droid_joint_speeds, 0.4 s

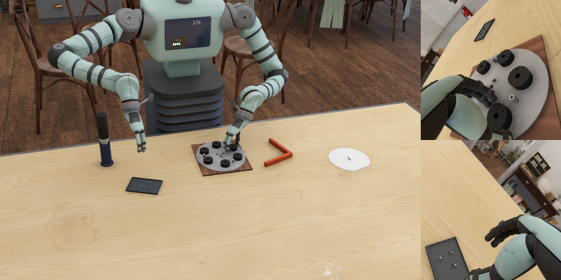R joints 54 73 -58 113 66 -71 82, 515 -275 161, 1 0 -100, 100 1 1, 46, tips 13 10 105, 20 69 105, 6 69 105. L joints 20 33 -35 111 61 -75 15, 405 100 26, 0 -1 -100, -61 80 0, 46, tips 12 -10 105, 20 -69 105, 6 -68 105. Torso joints 265. Base. Camera 1901 -444 1050, -81 24 -53, 28 96 2

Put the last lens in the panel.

[0.00, 0.00, 0.00, 0.00, 0.00, 0.00, 0.00, 0.43, 0.000, 0.000, 0.000, 0.000, 0.000, 0.000, 0.000, 0.000, 0.000, 0.05, 0.02, 0.01, 0.08, 0.06, -0.10, 0.10, 0.42, 0.000, 0.000, 0.000, 0.000, 0.000, 0.000, 0.000, 0.000, 0.000, 0.000, 0.000, 0.000, 0.000]
